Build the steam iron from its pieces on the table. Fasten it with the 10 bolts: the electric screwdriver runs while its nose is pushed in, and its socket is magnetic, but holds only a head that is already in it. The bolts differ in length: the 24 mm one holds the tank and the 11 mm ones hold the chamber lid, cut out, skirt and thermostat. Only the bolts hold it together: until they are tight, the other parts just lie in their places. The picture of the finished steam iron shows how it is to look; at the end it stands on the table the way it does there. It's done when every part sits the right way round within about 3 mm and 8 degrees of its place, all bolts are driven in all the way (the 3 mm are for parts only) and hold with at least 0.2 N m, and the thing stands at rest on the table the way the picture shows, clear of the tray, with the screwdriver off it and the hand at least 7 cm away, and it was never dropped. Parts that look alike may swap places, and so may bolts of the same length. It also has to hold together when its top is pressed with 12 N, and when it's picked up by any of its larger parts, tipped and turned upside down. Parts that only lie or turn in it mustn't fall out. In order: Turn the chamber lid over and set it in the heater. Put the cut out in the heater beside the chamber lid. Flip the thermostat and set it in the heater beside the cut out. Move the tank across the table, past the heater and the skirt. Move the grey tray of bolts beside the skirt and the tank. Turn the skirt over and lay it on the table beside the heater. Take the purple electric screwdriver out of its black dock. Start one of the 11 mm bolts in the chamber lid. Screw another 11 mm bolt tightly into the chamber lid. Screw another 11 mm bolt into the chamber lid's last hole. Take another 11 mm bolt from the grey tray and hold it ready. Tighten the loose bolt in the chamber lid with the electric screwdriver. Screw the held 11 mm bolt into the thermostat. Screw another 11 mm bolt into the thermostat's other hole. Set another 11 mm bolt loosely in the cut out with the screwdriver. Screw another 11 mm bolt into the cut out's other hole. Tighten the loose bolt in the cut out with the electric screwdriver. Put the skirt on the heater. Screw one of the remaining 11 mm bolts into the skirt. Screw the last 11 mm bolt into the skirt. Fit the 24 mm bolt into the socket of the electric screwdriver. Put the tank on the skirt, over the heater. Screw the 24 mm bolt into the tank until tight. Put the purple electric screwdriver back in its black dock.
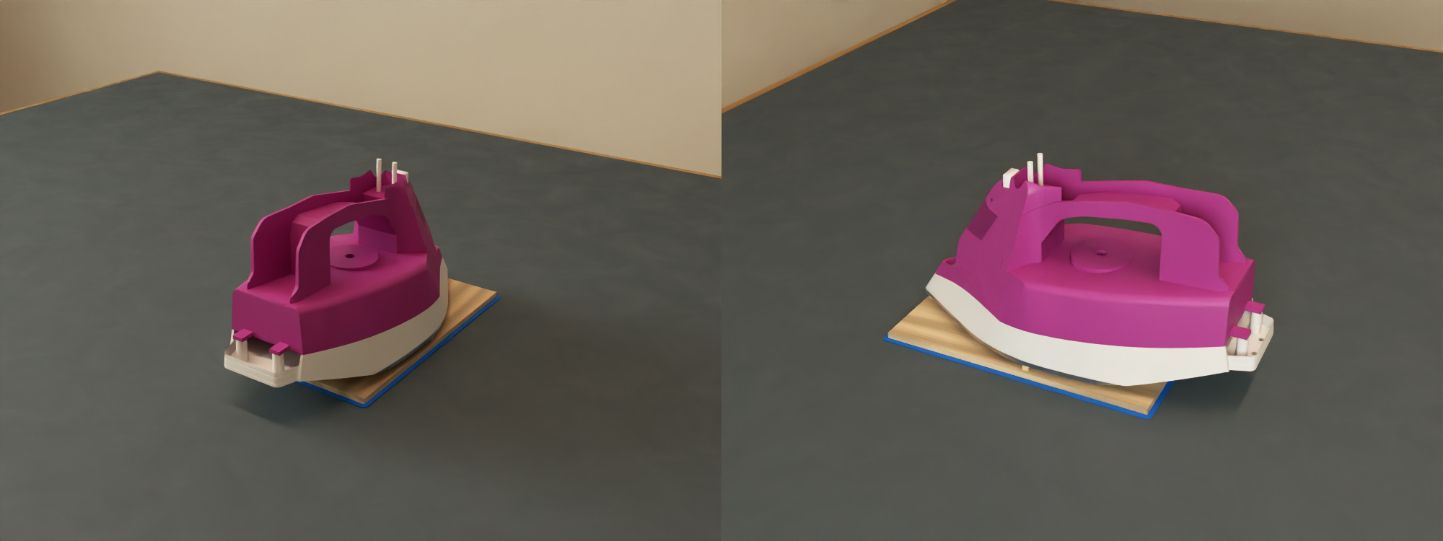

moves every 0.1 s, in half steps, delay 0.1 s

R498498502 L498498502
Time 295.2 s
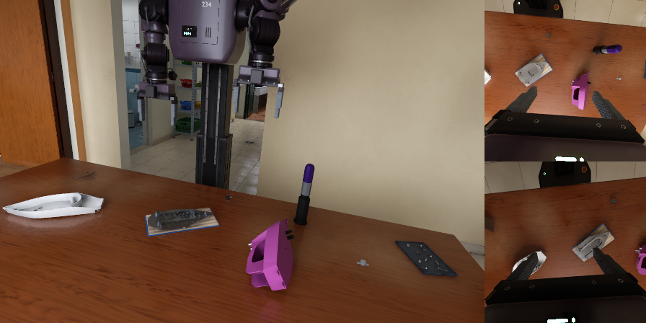C518 R432547482500600500596500472110e406524563 L513529448500600500596500472110e560417488

hold
hold
L499498504
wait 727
R499500504
R499506504 L498504502
R498516502e501516496 L498514502e497516496
R498528502e501532496 L498526502e498532498
R498538502e503544495 L499538504e498542500
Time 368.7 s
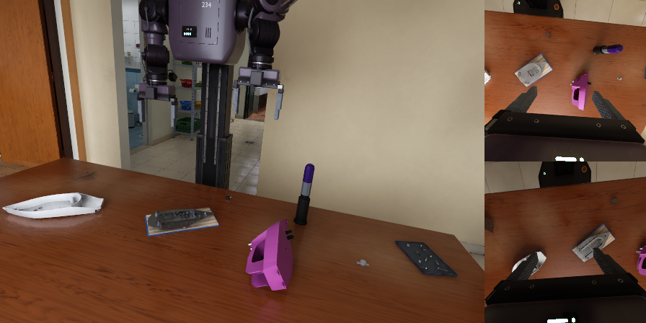C518 R432549482500600500596500472110e406526564 L513530448500600500596501472110e559418488

R500546502e501550496 L498546502e498550498
R498556502e501560496 L500554502e498558498
R498562502e501568496 L500560502e496564501
R499566504e503578493 L499566504e494570503
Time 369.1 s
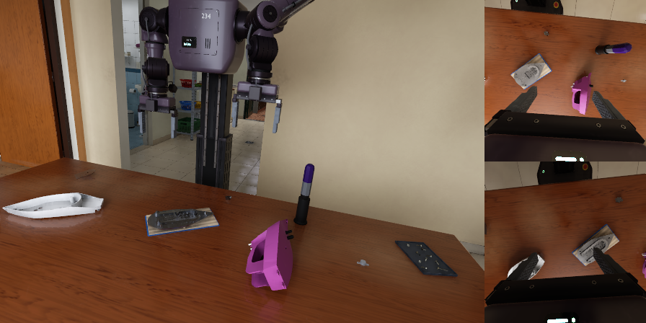C518 R432560482500600500596500472110e406535564 L513541447500600500596501472110e560429488

R499568504e503590492 L499568504e493572505
R498568502e502600488 L498566502e491572509
R498564502e504606485 L498562502e490570514
R499558504e506610483 L498556502e488566516
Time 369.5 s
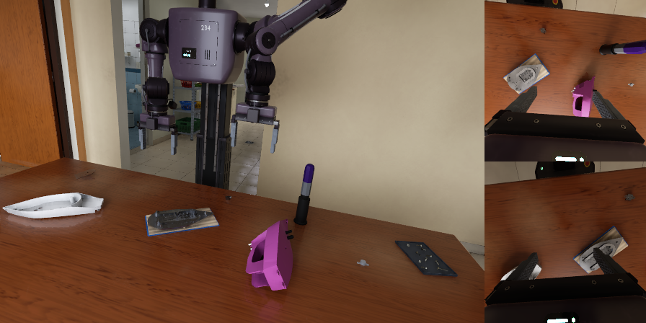C518 R432575482500600501596501472110e406545565 L513556448500600501596501472110e561443486

R499548504e506610483 L498550502e487558520
R499540504e505606481 L499540504e485548520
R498528502e507596481 L496528503e485536520
R498516502e507582481 L496516503e485524520
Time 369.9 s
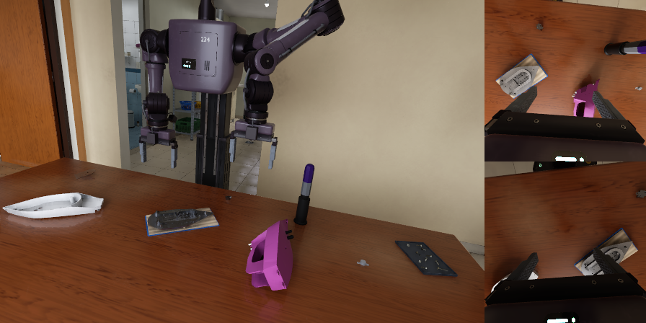C518 R432587482500600501596501472110e406555565 L513568448499600500596501472110e561455486

Re506562483 Le486512518
R499500504e504542485 Le490506514
hold
hold
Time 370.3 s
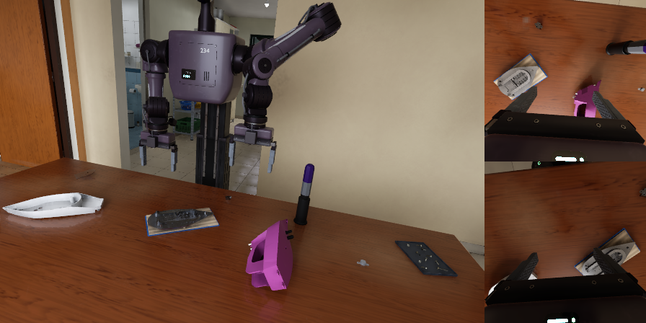C518 R432589482500600500596500472110e406565564 L513570448499600500596501472110e560458488

hold
R498502502
hold
hold
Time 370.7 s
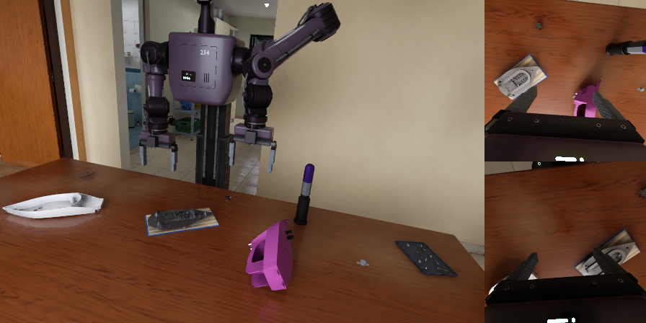C518 R432589482500600500596500472110e406566563 L513570448500600501596500472110e560458488

hold
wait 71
B500502500
B500511500
B500524500
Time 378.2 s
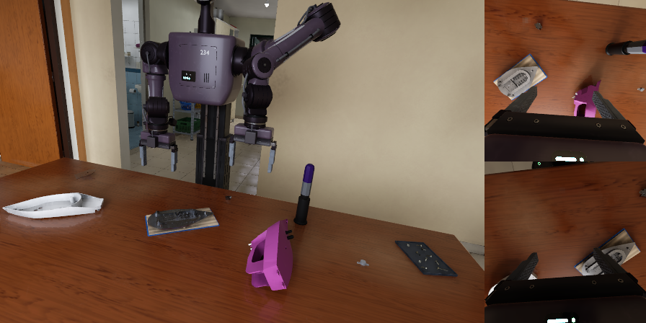C518 R432589482500600500596500472110e407566563 L513570448500600500596500472110e560458488

B500534500
B500536500
B500531500
B500517500
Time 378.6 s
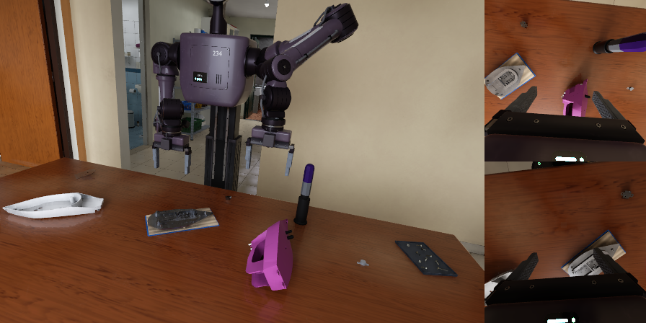C518 R447589478499600501596501472110e419566560 L528570443499600501596501472110e572458485

hold
hold
L491494505
hold
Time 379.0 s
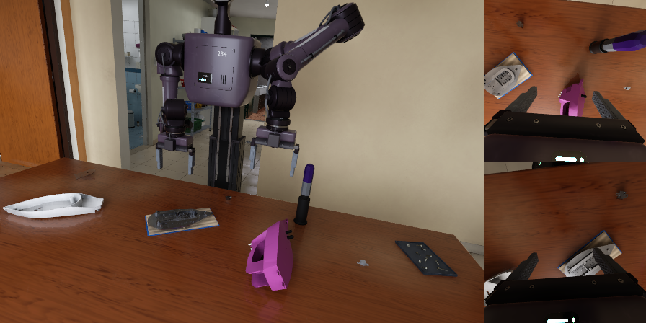C518 R447589478500600500596500472110e423566559 L528569443500600500596500472110e576458483

hold
hold
hold
hold
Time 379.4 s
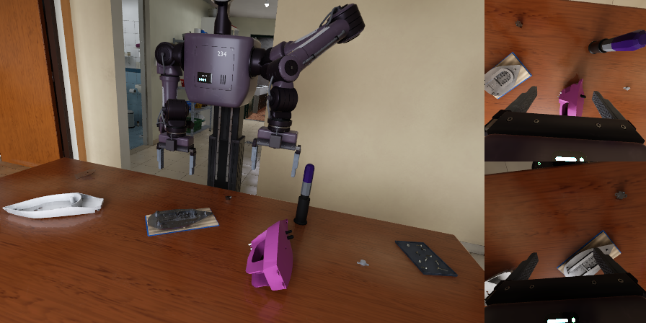C518 R449589477499600501596501472110e423566559 L530570443499600501596501472110e576458484

hold
hold
hold
hold
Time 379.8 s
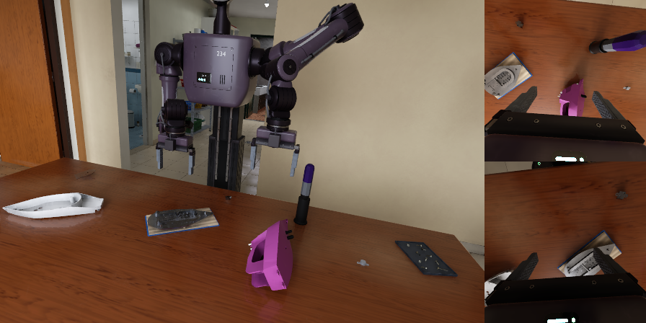C518 R448589477500600500596500472110e423566559 L529570443500600500596500472110e576458484

hold
hold
hold
hold
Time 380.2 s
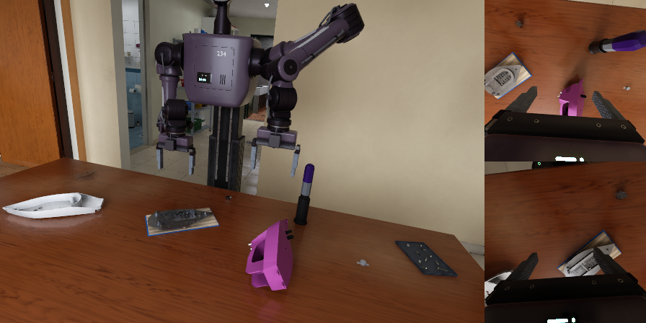C518 R449589477500600500596500472110e423566559 L529570443500600500596500472110e576458484

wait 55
R498498500498498500500
R497496492494494503500
R493494479489488508500
R491490463481478511500
